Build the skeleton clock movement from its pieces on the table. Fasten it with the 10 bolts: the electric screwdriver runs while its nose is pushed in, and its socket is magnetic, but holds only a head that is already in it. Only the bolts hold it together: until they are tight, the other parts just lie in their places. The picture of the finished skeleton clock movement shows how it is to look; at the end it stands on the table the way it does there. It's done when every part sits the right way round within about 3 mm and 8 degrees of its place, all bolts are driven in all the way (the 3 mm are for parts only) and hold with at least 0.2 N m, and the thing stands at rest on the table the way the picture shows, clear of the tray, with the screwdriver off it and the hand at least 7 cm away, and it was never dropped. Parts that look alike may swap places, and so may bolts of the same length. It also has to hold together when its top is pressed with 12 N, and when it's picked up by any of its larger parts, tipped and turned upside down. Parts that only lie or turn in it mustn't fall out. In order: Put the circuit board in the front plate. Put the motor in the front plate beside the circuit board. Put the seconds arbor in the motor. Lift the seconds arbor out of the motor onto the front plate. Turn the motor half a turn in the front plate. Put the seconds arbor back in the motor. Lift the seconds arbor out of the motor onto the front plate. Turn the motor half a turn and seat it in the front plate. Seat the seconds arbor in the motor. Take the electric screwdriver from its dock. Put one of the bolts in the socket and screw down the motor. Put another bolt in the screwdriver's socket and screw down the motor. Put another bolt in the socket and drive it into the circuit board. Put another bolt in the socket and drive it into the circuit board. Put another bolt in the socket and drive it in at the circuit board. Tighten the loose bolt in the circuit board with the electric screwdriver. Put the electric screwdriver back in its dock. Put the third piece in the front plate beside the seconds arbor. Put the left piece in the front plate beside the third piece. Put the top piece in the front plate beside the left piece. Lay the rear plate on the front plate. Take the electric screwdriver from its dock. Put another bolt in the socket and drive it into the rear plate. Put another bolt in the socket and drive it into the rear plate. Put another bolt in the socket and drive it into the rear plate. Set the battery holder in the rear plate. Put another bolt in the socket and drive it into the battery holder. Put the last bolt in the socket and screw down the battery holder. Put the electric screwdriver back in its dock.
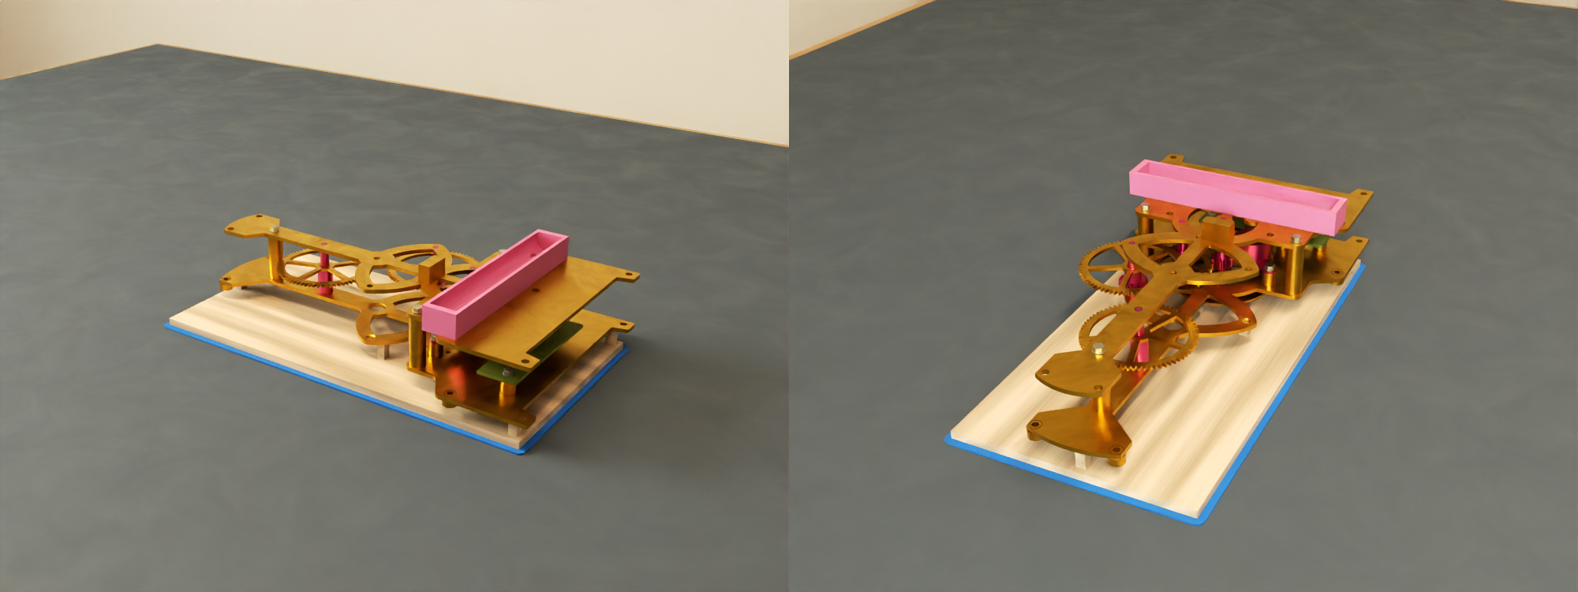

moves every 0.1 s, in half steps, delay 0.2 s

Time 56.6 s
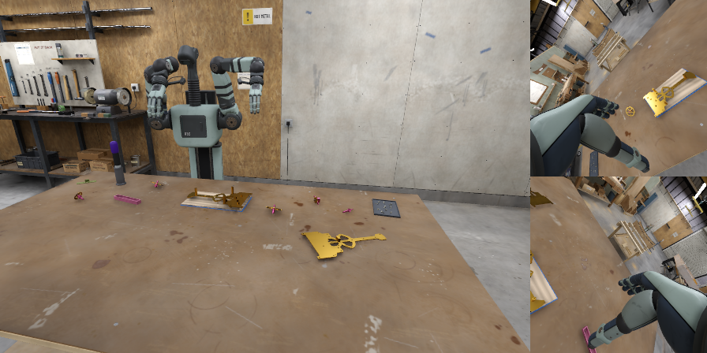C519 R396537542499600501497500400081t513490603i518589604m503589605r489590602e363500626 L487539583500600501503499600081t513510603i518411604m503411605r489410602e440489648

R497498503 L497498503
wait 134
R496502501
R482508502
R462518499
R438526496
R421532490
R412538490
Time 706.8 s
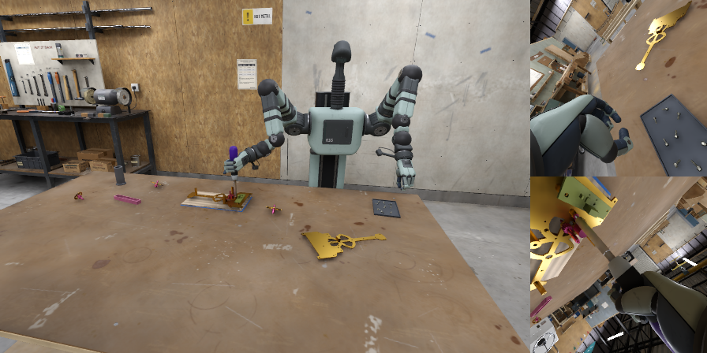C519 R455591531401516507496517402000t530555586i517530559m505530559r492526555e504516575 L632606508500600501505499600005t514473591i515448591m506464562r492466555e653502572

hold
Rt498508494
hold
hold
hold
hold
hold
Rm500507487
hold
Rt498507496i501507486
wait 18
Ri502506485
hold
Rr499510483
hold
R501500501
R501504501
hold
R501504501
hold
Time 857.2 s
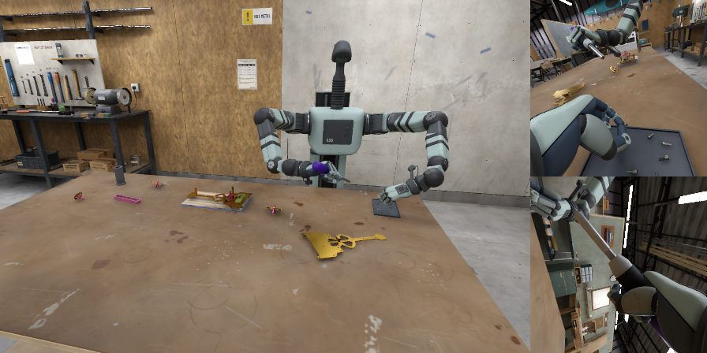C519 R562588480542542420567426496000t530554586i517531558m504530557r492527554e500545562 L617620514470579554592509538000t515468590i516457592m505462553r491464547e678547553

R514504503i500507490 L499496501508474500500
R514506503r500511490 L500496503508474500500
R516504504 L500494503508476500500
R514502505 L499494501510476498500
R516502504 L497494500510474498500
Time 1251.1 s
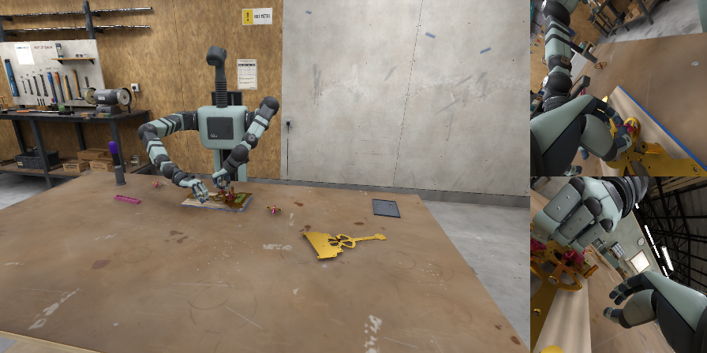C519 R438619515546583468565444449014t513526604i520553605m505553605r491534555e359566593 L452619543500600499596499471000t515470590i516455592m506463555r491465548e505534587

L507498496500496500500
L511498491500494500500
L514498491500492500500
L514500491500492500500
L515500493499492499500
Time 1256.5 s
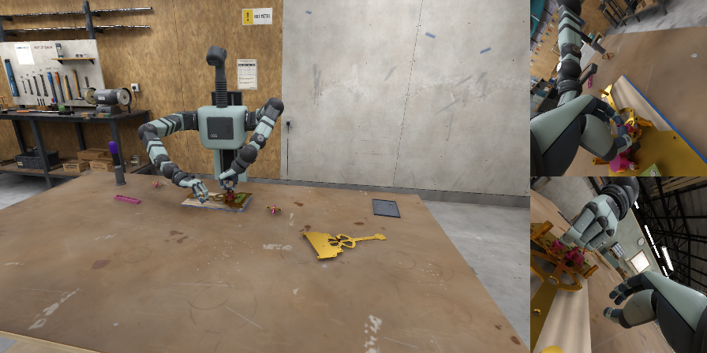C519 R438619515546583468565444449014t513526604i520553605m505553605r491534555e359566593 L459619537498600500599502484000t515470590i516455592m506463555r491465548e511536588

L500500500500496503500
hold
hold
L500498503
hold
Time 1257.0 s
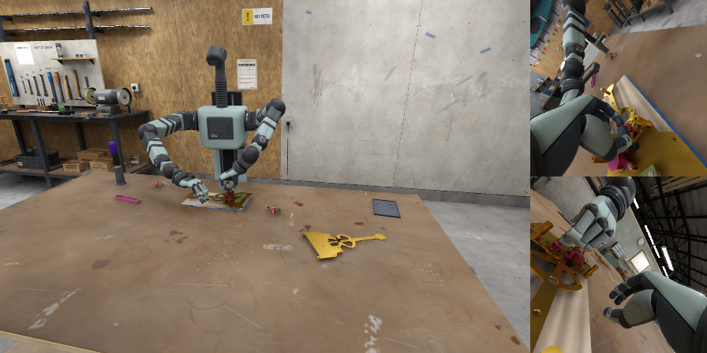C519 R438619515546583468565444449014t513526604i520553605m505553605r491534555e359566593 L459619537496600500599504486000t515470590i516455592m506463555r491465548e512537588

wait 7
Lt500496498
hold
hold
hold
hold
hold
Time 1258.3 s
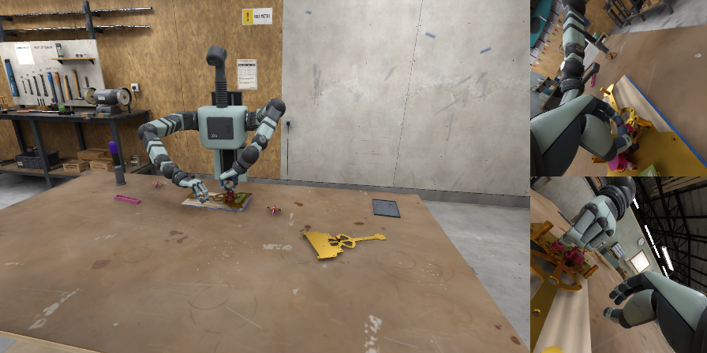C519 R438619515546583468565444449014t513526604i520553605m505553605r491534555e359566593 L459619537496600500599504486000t515470590i516455592m506463555r491465548e512537588

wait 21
L501498501
L504498501
L504498501
L503496500
hold
L500498500
hold
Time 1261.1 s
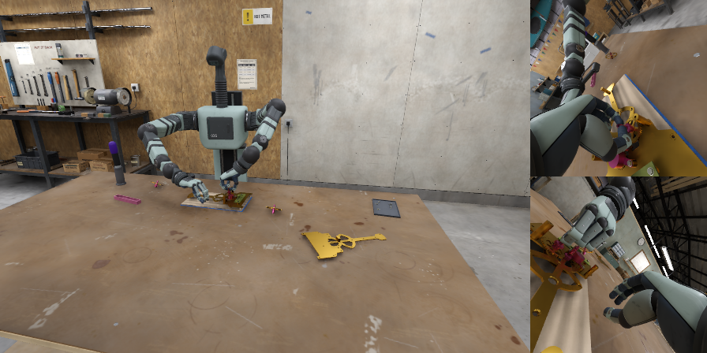C519 R438619515546583468565444449014t513526604i520553605m505553605r491534555e359566593 L460619537496600500599504486000t515470590i516455592m506463555r491465548e512537588

hold
hold
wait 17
Lt501496499
hold
hold
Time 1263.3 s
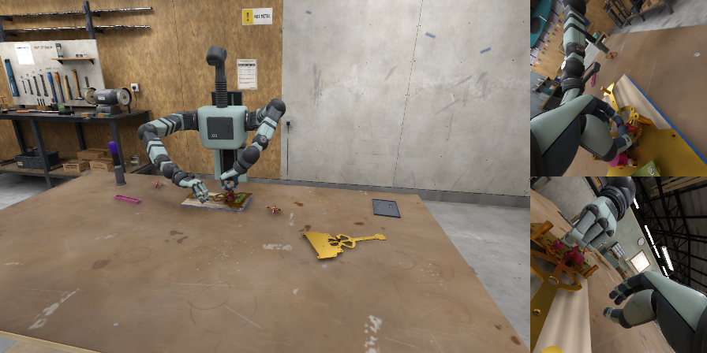C519 R438619515546583468565444449014t513526604i520553605m505553605r491534555e359566593 L460619536496600500599504486000t515469590i516455592m506463555r491465548e512537588

hold
hold
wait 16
L499498504497500500500
L499498504496500501500
L500498506492500503500
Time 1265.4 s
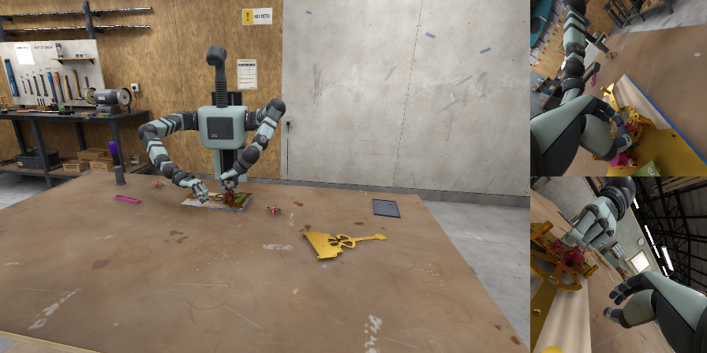C519 R438619515546583468565444449014t513526604i520553605m505553605r491534555e359566593 L460619537496600499599504486000t515469590i516455592m506463555r491465548e512537588

L500498506492500503500
L500498506490500502500
L499498504489500503500
L499498504489498503500
L501498504492498503500
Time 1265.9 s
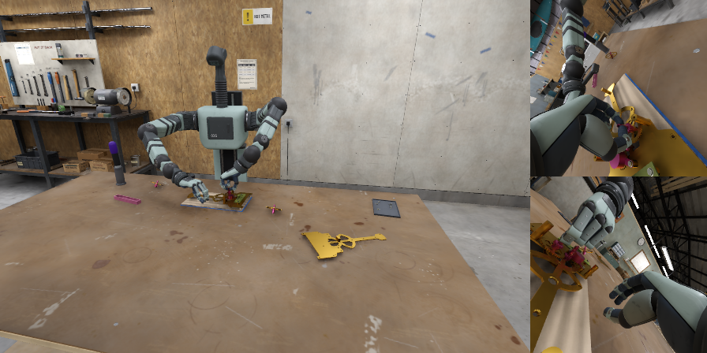C519 R438619515546583468565444449014t513526604i520553605m505553605r491534555e359566593 L460619537494599492599505486000t515469590i516455592m506463555r491465548e515535590

L501498504490500502500
L499498504489500500500
L497498506490500499500
L499498504491500497500t500496498
L499498504490500496500
